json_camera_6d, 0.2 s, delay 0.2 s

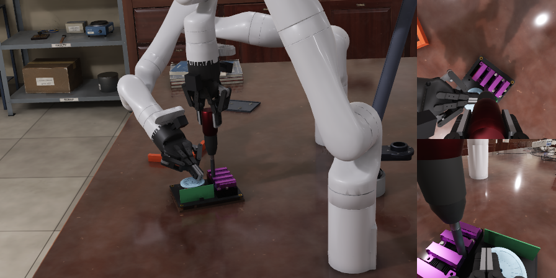R -32 80 1721, 56 66 -49, -79 26 -55, 0. L 2 -55 1666, 10 91 39, 78 17 -60, 37. Camera 1524, -7 -93 -36
{"right": {"position": [-0.032, 0.080, 1.721], "rotation": [0.237, -0.702, -0.672, -0.791, 0.262, -0.552], "gripper": 0.000}, "left": {"position": [0.002, -0.055, 1.666], "rotation": [0.618, -0.365, 0.696, 0.780, 0.173, -0.602], "gripper": 0.037}}

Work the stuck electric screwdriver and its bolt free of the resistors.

{"right": {"position": [-0.031, 0.096, 1.730], "rotation": [0.246, -0.680, -0.691, -0.793, 0.269, -0.547], "gripper": 0.000}, "left": {"position": [0.001, -0.073, 1.661], "rotation": [0.619, -0.366, 0.695, 0.779, 0.178, -0.601], "gripper": 0.028}}
